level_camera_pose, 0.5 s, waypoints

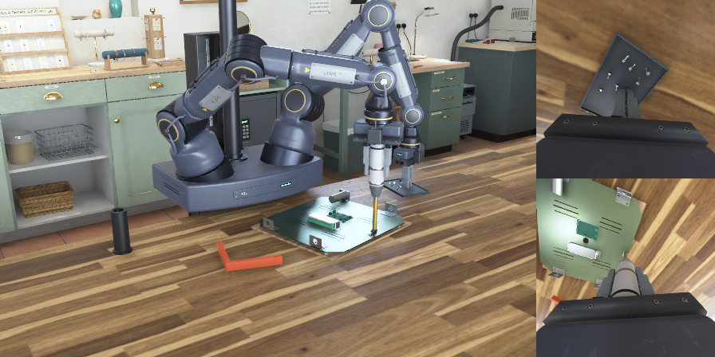R 256 431 1379, 0 100 1, 92 0 -38, 35. L 426 599 1774, 0 100 0, 67 0 74, 2. Base. Camera 614, -1 31 95, 100 2 0
R564608595500600501592500462035 L607650694500600500567500574002 B500500500

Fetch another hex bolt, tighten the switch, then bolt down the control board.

R564608595500600501592500462000 L606650694500600500567500574000
